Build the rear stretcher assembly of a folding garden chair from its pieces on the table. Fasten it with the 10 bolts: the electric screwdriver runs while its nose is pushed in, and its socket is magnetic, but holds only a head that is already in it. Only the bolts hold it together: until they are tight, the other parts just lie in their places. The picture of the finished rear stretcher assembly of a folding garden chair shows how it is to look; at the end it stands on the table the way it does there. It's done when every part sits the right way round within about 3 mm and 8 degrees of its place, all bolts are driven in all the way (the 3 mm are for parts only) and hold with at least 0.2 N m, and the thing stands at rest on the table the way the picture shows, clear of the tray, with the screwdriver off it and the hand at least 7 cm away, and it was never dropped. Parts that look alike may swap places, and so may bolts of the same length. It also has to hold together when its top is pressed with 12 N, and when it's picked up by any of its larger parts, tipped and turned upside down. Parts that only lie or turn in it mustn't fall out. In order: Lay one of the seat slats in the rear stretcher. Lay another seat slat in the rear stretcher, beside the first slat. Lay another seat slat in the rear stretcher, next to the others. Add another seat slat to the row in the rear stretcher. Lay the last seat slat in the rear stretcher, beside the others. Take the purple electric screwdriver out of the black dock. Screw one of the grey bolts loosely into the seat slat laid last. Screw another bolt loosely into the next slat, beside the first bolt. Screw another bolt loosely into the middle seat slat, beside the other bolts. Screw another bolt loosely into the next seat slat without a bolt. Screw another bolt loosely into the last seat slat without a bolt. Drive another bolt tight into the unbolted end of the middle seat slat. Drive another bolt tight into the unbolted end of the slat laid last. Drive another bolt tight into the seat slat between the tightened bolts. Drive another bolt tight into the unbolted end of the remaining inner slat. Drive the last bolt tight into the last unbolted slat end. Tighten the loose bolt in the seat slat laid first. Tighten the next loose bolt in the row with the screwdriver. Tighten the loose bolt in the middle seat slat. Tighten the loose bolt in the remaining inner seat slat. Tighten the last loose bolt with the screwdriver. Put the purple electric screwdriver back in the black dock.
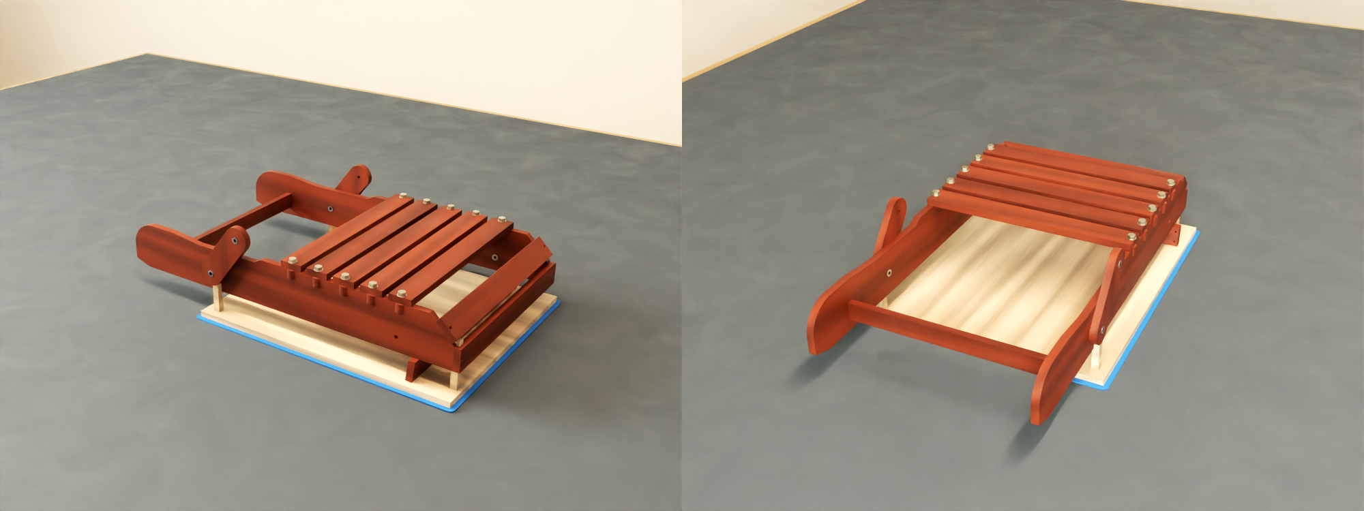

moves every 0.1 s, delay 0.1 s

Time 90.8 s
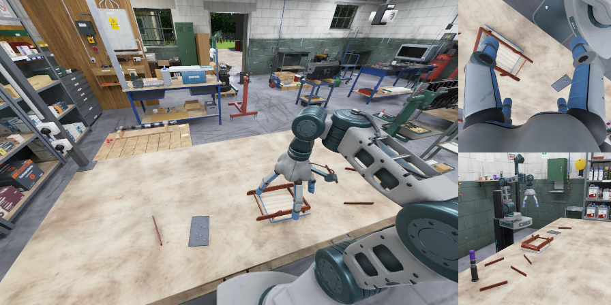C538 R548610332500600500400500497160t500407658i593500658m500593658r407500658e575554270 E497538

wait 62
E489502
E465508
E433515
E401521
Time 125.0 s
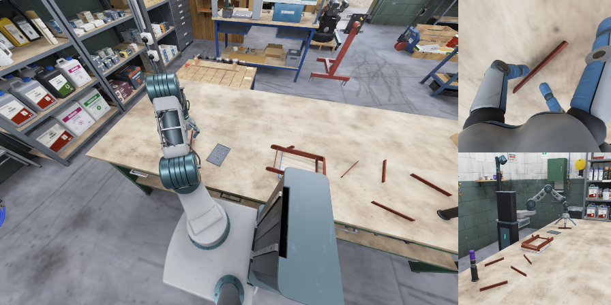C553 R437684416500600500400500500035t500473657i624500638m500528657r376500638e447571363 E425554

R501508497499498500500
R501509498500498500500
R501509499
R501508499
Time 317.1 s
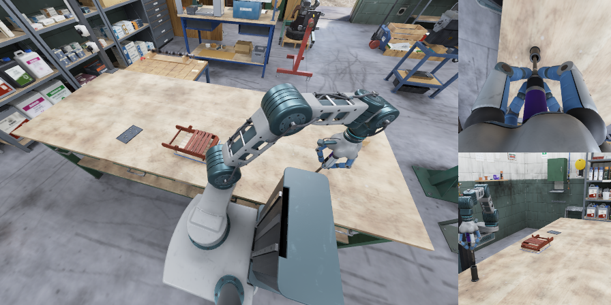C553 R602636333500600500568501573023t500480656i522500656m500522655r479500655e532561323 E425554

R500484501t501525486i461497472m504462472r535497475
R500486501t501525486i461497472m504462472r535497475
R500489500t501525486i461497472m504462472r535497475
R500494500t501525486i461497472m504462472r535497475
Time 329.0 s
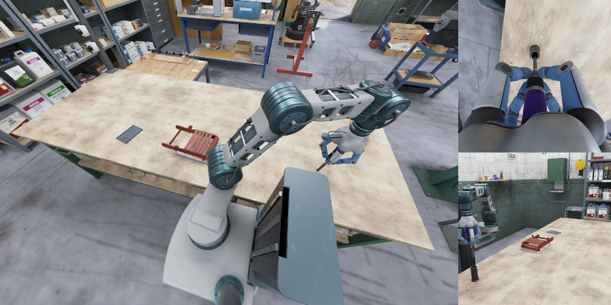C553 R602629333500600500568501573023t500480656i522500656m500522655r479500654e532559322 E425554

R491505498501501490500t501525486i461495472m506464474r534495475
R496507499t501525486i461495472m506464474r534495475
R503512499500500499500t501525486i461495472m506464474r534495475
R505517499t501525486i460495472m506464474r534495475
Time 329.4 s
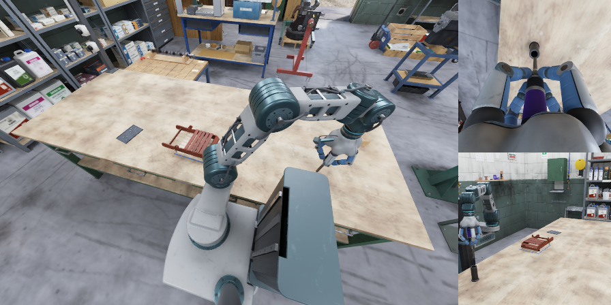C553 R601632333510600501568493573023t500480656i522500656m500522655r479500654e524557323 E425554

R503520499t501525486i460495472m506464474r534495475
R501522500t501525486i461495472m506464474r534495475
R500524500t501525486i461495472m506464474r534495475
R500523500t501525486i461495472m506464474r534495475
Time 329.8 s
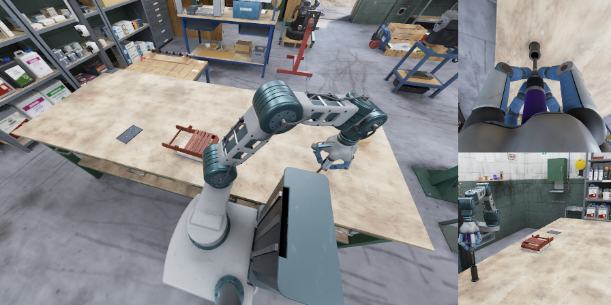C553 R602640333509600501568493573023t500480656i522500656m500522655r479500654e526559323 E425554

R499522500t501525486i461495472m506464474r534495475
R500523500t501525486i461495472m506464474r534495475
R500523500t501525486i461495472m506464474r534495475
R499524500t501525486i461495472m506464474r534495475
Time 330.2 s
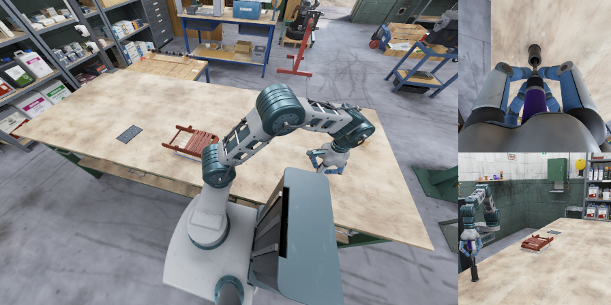C553 R602651333509600501568493573023t500480656i522500656m500522655r479500654e529561323 E425554

R499522500t501525486i461495472m506464474r534495475
R499520500t501525486i461495472m506464474r534495475
R500517501t501525486i461495472m506464474r534495475
R500513501t502525486i461495472m506464474r534495475
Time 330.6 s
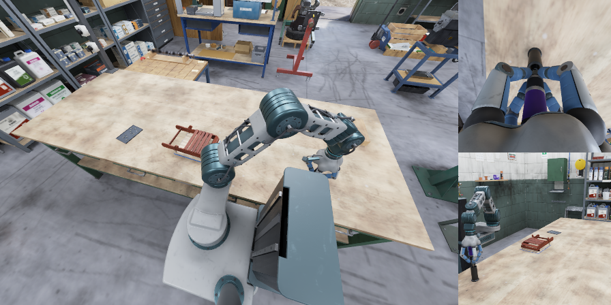C553 R602661333509600501568493573023t500480656i522500656m500522655r479500654e532564324 E425554

R500509501t502525486i461495472m506464474r534494475
R500506500t502525486i461494472m506464474r534494475
R500504499t502525486i461494472m506464474r534494475
Rt502525486i461494472m506464474r534494475
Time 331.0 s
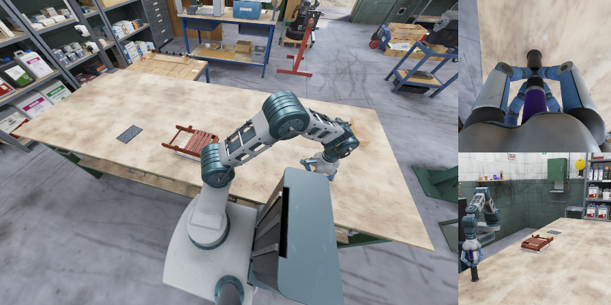C553 R602666333509600501568493573023t500480656i522500656m500522655r479500654e533566324 E425554

Rt502525486i461494472m506464474r534494475
Rt502525486i461494472m506464474r534494475
Rt502525486i461494472m506464474r534494475
Rt502525486i461494472m506464474r534494475
Rt502525486i461494472m506464474r534494475
Rt502525486i461494472m506464474r534494475
R500500500t501517492i472497484m503475485r523497486
Rt500504498i493499497m501494497r506499497
Rt500498500i502500500m500502500r498500500
Rt500496500i503500500m500503500r497500500
Rt500491500i506500500m500506500r493500500
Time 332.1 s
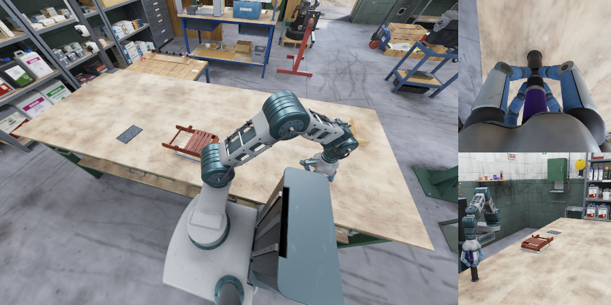C553 R602666333509600501568493573028t500478657i524500657m500525656r477500655e534566324 E425554

Rt500482500i516500500m500518501r481500502
Ri516500500m500515501r484500502
Rt500490501i511500501m500509502r490500502
Rt500498500i504500500m500502501
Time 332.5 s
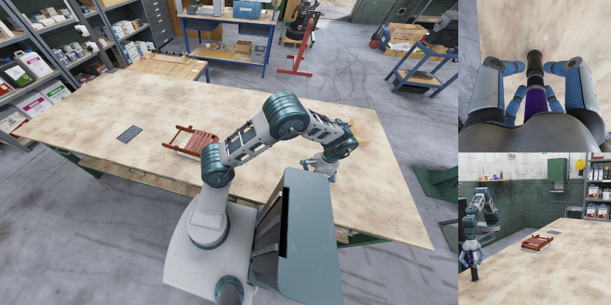C553 R602666333509600501568493573059t500461657i538500657m500539656r462500657e534566324 E425554

Ri500500501
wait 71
R500500500500500501500
R500500500500500503500
R501500501499500504500
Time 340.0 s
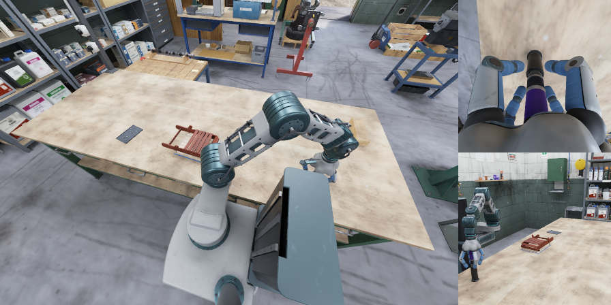C553 R602666333509600501568493573060t500461657i539500658m500539657r461500657e534566324 E425554

R501500501499500505500
R501501500499500505500
R501501500500500504500
hold
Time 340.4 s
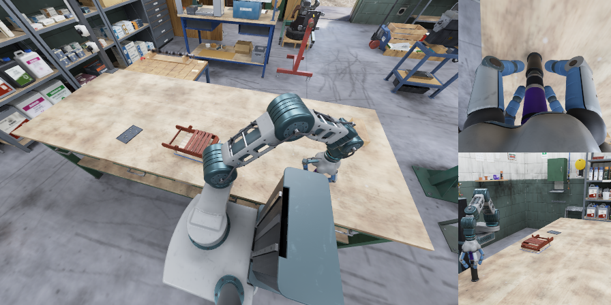C553 R602667333502600500568499573060t500461657i539500658m500539657r461500657e537568324 E425554

R500499500500500501500
hold
hold
Rt500504500i494500499m500496500r504500500
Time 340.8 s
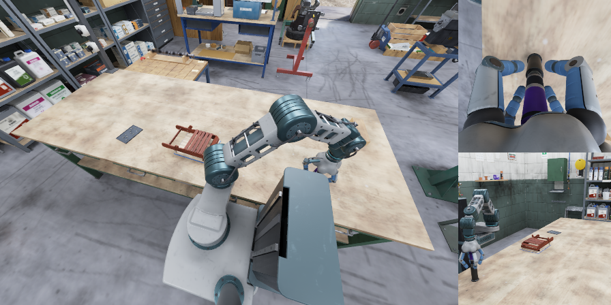C553 R602667333500600500568500573060t500461657i539500658m500539657r461500657e539569324 E425554

hold
Rt500504500m500495500r504500500
Rt500504500i495500500m500495500r504500500
Rt500504500m500496500r504500500
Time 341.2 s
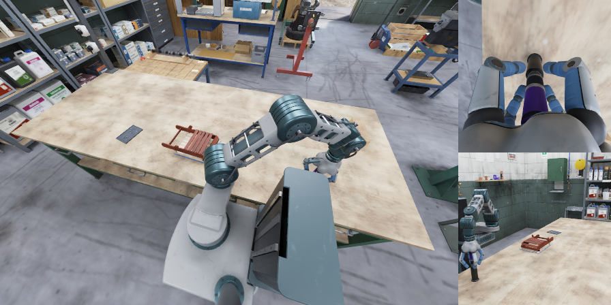C553 R602667333500600500568500573052t500464657i535500657m500536657r464500657e539569324 E425554

Rt500504500i496500500m500496500r504500500
Rt500504500i496500500m500496500r504500500
Rt500504500i496500500m500496500r504500500
Rt500504500i496500500m500496500r504500500
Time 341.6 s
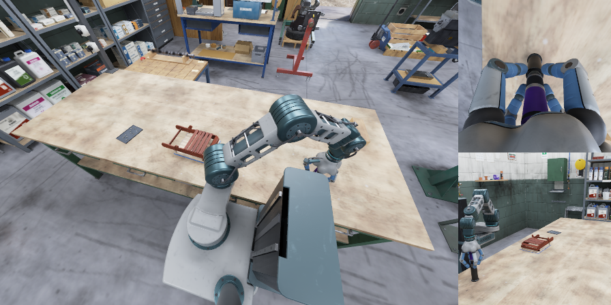C553 R602667333500600500568500573043t500469657i530500657m500531657r469500657e539569324 E425554

Rt500504500i496500500m500496500r504500500
Rt500504500i496500500m500496500r504500500
Rt500504500i496500500m500496500r504500500
Rt500504500i496500500m500496500r501500500
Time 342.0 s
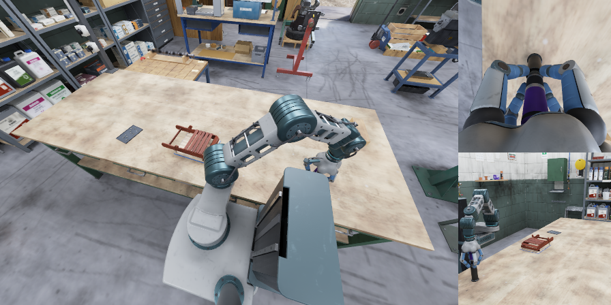C553 R602667333500600500568500573033t500474657i526500657m500526657r473500657e539569324 E425554

Rt500504500i501500500m500496500r498500500
Rt500499500i501500500m500495500
Rt500509496i485500493m500486494r514500494
Rt500520489i469500482m500471482r531500483
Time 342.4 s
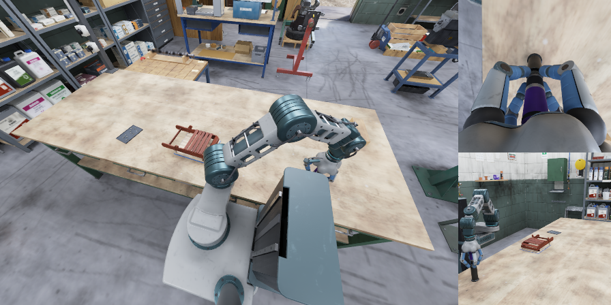C553 R602667333500600500568500573028t500476658i525500657m500523658r473500657e539569324 E425554

Rt500530482i458500470m500459469r542500471
Rt500528483i460500472r538500474
Rm500461471
hold
hold
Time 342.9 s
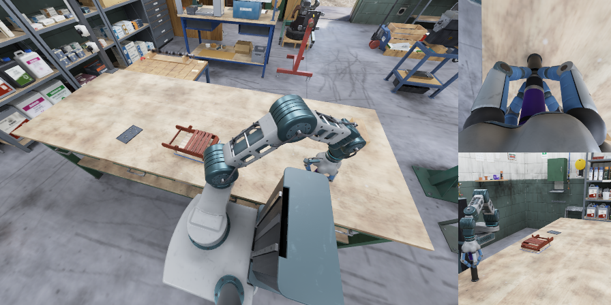C553 R602667333500600500568500573023t500479656i521500656m500520656r479500655e539569324 E425554

hold
R500497500i462500473
R500493500
R500487500
R500480500
R500474499
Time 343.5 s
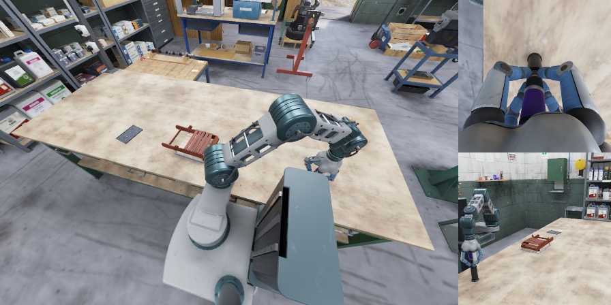C553 R602664333500600500568500573023t500479656i521500656m500520656r479500655e538568324 E425554

R500469499
R500466500i462499474
R501465501r538499474
R501469501i462499474
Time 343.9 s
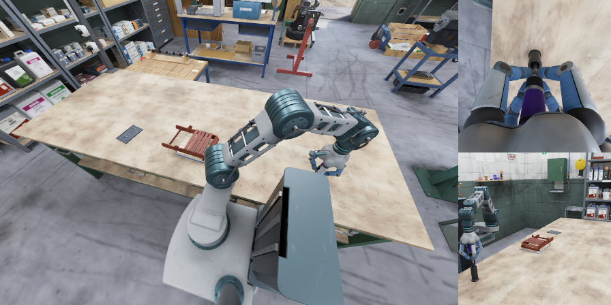C553 R602652333500600500568500573023t500479656i521500656m500520656r479500655e534564323 E425554

R500474501i462499474
R499480501i462499474
R499486500i462499474r538499474
R500492499i462499474r538499474
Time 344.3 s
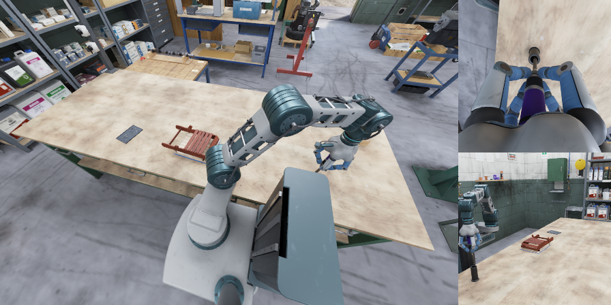C553 R602640334500600500568500573023t500479656i521500656m500520656r479500655e532561323 E425554

Ri462499474r538499474
Ri462499474r538499474
R500499500i462499474r538499474
Ri462499474r538499473
Ri462499474r538499473
Ri462499474m500461470r538499473
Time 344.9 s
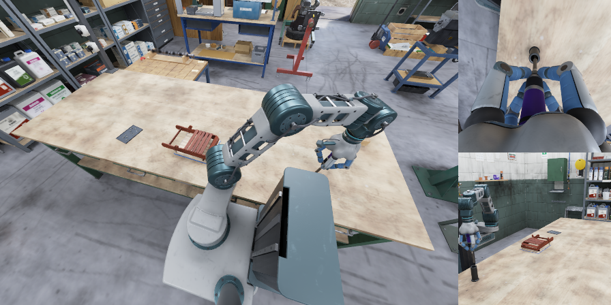C553 R602639333500600500568500573023t500479656i521500656m500520656r479500655e532561323 E425554

Rt500526484i462499474r538499473
Ri462499474r538499473
Ri462499474r538499473
Ri462499474r538499473
Ri462499474r538499473
Ri462499474r538499473
Ri462499474r538499473
Ri462499474r538499473
Ri462499474r538499473
Ri462499474r538499473
Ri462498475r538499473
Ri462498475r538499473
Ri462498475r538498473
Ri462498474r538498473
Ri462498474r538498473
Ri462498474r538498473
Ri462498474r538498473
Ri462498474r538498473
Ri462498475r538498473
Ri462498475r538498473
Ri462498475r538498473
Ri462498475r538498473
Ri462498475r538498473
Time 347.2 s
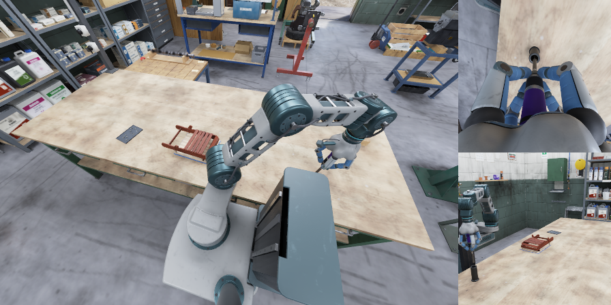C553 R602639333500600500568500573023t500479656i521500656m500520656r479500655e532561323 E425554

Ri462498475r538498473
Ri462498475r538498473
Ri462498475r538498473
Ri462498475r538498473
Ri462498475r538498473
Ri462498475r538498473
Ri462498475r538498473
Ri462498475r538498473
Ri462498475r538498473
Ri462498475r538498473
Ri462497475r538498473
Ri462497475r538498473
Ri462497475r538498473
Ri462497475r538498473
Rt500526485i462497475r538497473
Ri462497475r538497473
Ri462497475r538497473
Ri462497474m500460469r538497472
Ri462497474r538497472
Ri463497474r538497472
Ri463497475r538497473
Ri463497475r538497473
Ri462497475r538497473
Ri462497475r538497473
Ri462497474r538497472
Ri463497474r538497472
Ri463497474r538497472
Ri463497475r538497473
Ri463497475r538497473
Ri463497475r538497473
Ri463497474r538497472
Ri463497474r538497472
Ri463497475r538497473
Ri463497475r538497473
Ri463497475r538497473
Ri463497474r538497472
Ri463497474r538497472
Ri463497474m500461469r538497472
Ri463497475r538497473
Ri463497475r538497473
Ri463497475r538497473 B501500500
Ri463497475r538497473 B507500500
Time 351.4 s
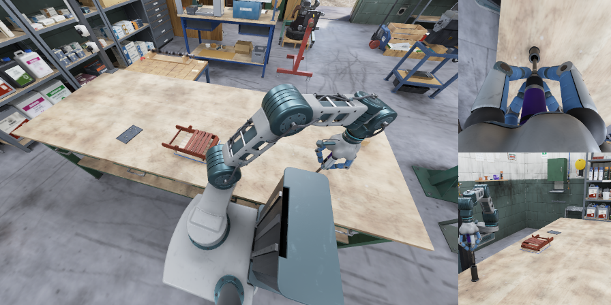C553 R602639333500600500568500573023t500479656i521500656m500520656r479500655e532561323 E425554

Ri463497475r538497473 B517500500
Ri463497475r538497473 B528500500
Ri463497475r538497473 B537500500
Ri463497475m500461470r538497473 B545500499
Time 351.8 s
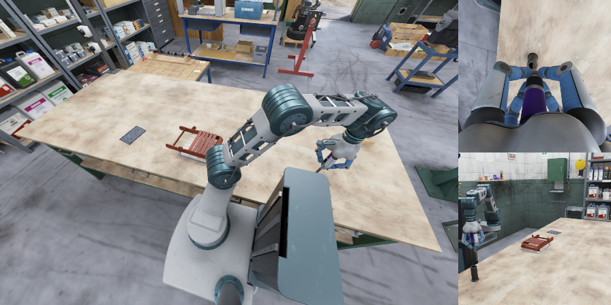C553 R602639334499600500568500573023t500479656i521500656m500520656r479500655e534561322 E425554

Ri463496475r538497473 B552500499
Ri463496475r538497473 B558500499
Ri463496475r538497473 B562500499
R500499499i463496475r538497473 B565500498
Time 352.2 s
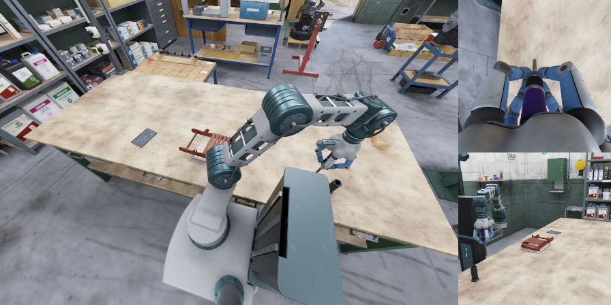C553 R602639334499600500568500573023t500479656i521500656m500520656r479500655e536561322 E425554

Ri463496475r538497473 B567500498
Ri463496475r538497473 B567500498
Ri463496475r538497473 B565500499
R500499500i463496475r538497473 B561500499
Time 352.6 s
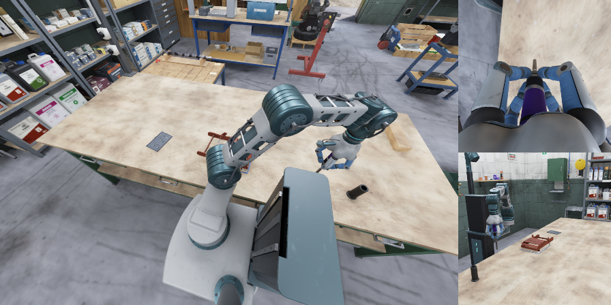C553 R602639333500600500568500573023t500479656i521500656m500520656r479500655e536561322 E425554

Rt500526484i463496475r538497472 B556500499
Ri463496475r538497472 B550500499
Ri463496475r538497472 B542500499
Ri463496475r538496473 B533500499
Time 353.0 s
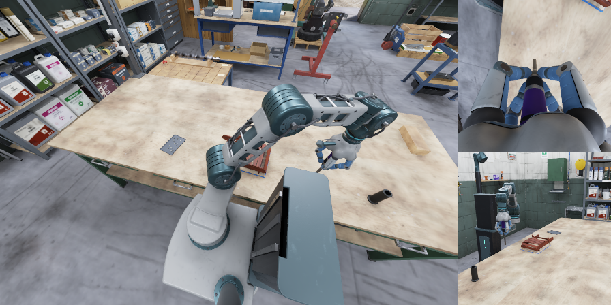C553 R602639333500600500568500573023t500479656i521500656m500520656r479500655e535561322 E425554

R501499500i463496475r538496473 B524500500
R500499501i463496475r538496473 B515500500
Ri463496475r538496472
Ri463496475r538496472
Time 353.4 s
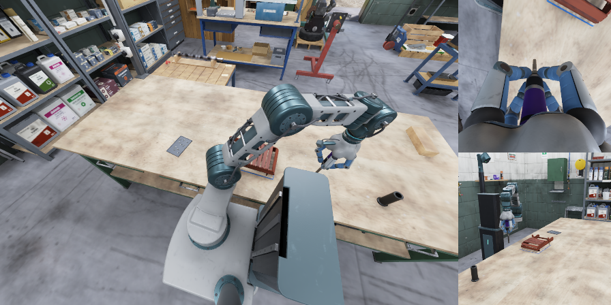C553 R602638334500600500568500573023t500479656i521500656m500520656r479500655e533561323 E425554

Ri463496475r538496472
Ri463496475r538496472
R499499500i463496475r538496472
Ri463496475r538496472
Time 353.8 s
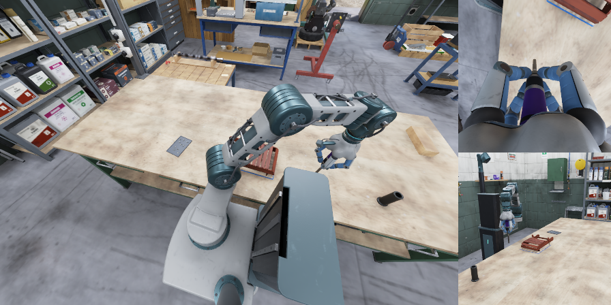C553 R602638334500600500568500573023t500479656i521500656m500520656r479500655e532561323 E425554

Ri463496475r538496472
Ri463496475r538496472
Ri463496475r538496472
Ri463496475r538496472
Ri463496475r538496472
Ri463496475r538496472
Ri463496475r538496472
Ri463496475r538496472
R496496501500500498500i463496475r538496472
R492493503499500495500i463496475r538496472
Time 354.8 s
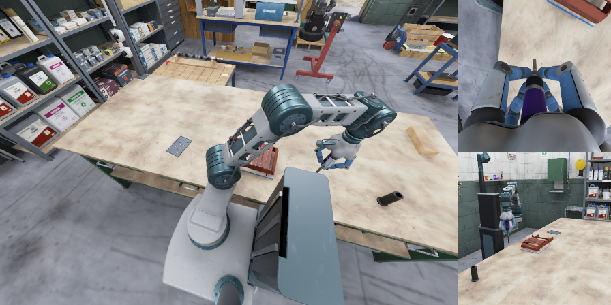C553 R602639334500600500568500573023t500479656i521500656m500520656r479500655e532561323 E425554

R486492505498499495500i463496475r538496472
R483495507499498497500i463496475r538496472
R479498508500497499500i463496475r538496472
R474500511500495500500i463496475r538496472
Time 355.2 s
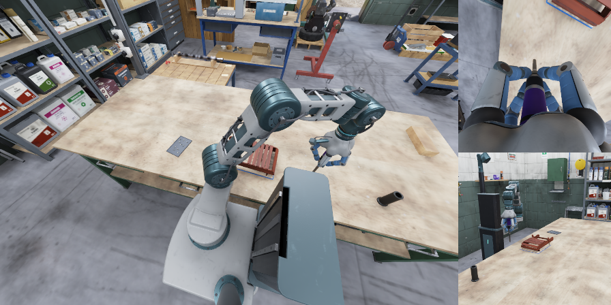C553 R597637336505600499567497574023t500479656i521500656m500520656r479500655e524558324 E425554

R466501515499493501500i463496475r538496472
R460502517499492500500i463496475r538496472
R456503518500492500500i463496475r538496472
R453504520500491500500i463496475r538496472
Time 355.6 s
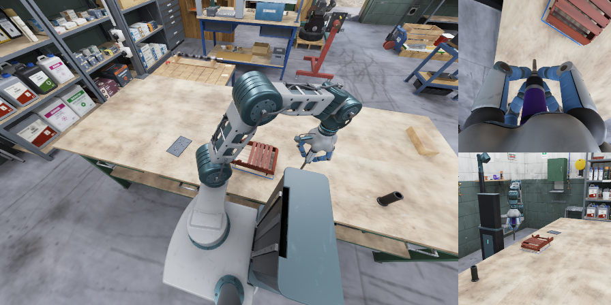C553 R583637342506600499560498580023t500479656i521500656m500520656r479500655e512554326 E425554

R452505522500490501500i463496475r538496472
R452504522500489501500i463496475r538496472
R453502522500489501500i463496475r538496472
R454501522500488501500i463496474r538496472
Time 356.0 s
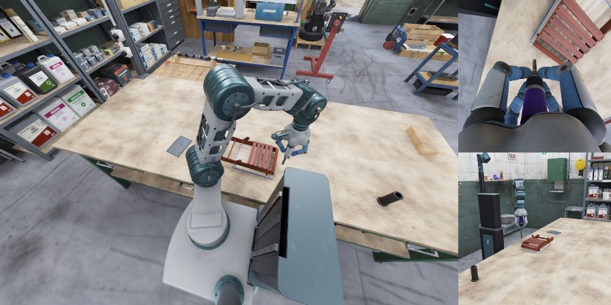C553 R563640351506600500547497588022t500479656i521500656m500520656r479500655e496551327 E425554

R454503522500488500500i463495474r538496472
R453504521500488500500i463495475r538496472
R452504521500487501500i463495475r538496472
R451503522500486501500i463495475r538496472
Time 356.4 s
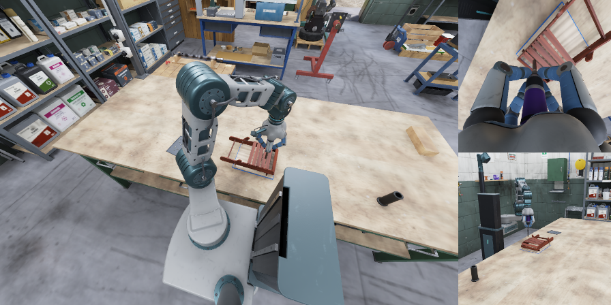C553 R543641361506600501531497595022t500479656i521500656m500520656r479500655e482549326 E425554

R451503523500486500500i463495475r538496472
R451504522500486500500i463495475r538496472
R451504521500486501500i463495475r538496472
R452504520500486501500t500526485i463495475r538496472
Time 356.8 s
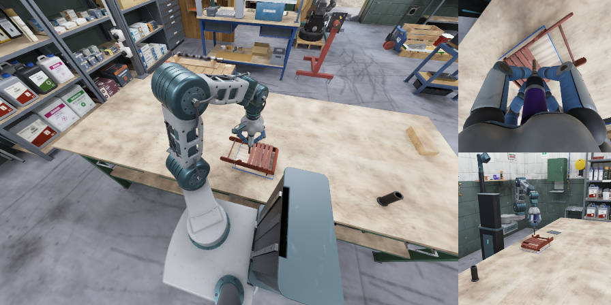C553 R523643371506600502511497599022t500479656i521500656m500520656r479500655e472548324 E425554

R452504520500486500500i463495475r538496472
R453504520500486500500i463495475r538496472
R453504521500486501500i463495474r538496472
R452505522501486501500i463495474r538496472
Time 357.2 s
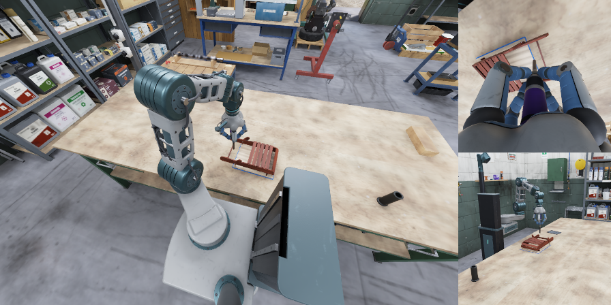C553 R502645380505600503490498599022t500479656i521500656m500520656r479500655e464549324 E425554

R450505523501486500500i463495474m500462470r538496472
R450504522500486500500i463495474r538496472
R451504522500486500500i463495474r538496472
R453504522500486501500i463495475r538496473
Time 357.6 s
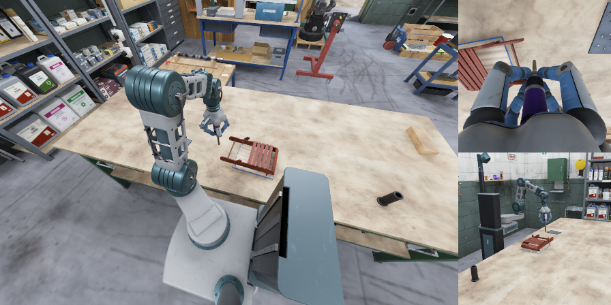C553 R481648390504600504469498595022t500479656i521500656m500520656r479500655e459550327 E425554

R453504522501487501500i463495475m500462471r538495473
R453503522501488500500i463495475r538495473
R452503522501488500500i463495475r538495473
R451504522500489500500i463495475r538495473
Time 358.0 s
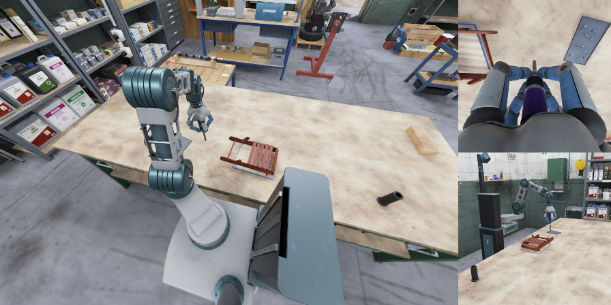C553 R461650400503600504451498587022t500479656i521500656m500520656r479500655e453552333 E425554

R452504522500490501500i463495475r538495473
R453504522501490501500i463495475r538495473
R455504521501490500500i463495475r538495473
R457503520501491500500i463495475r538495473
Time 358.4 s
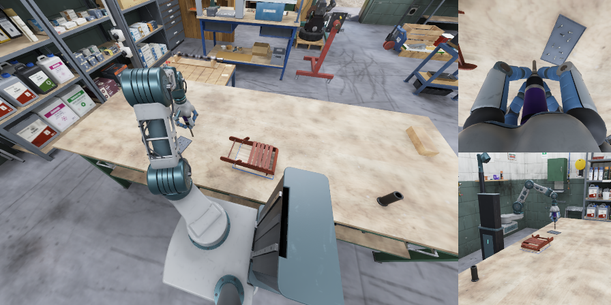C553 R440652410502600504438498579022t500479656i521500656m500520656r480500655e446557342 E425554

R463503518501492501500i463495475r538495473
R469504514500493501500i463495475r538495473
R476505510500495500500i463495475r538495473
R481506508501497500500i463495474r538495472
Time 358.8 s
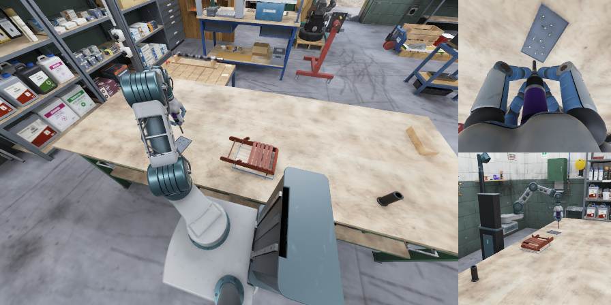C553 R424654418502600505429498570022t500479656i521500656m500520656r480500655e439563349 E425554

R488506505i463495474r538495472
R495507503i463495474r538495472
R500505502i462495474r538495472
Ri462495474r538495472
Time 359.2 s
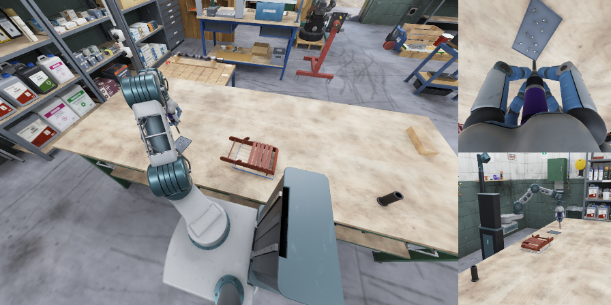C553 R418657420502600505427498568022t500479656i521500656m500520656r480500655e436567352 E425554

R501499499i462495474r538495472
R500499499i463495474r538495472
Ri462495474r538495472
Ri462495474r538495472
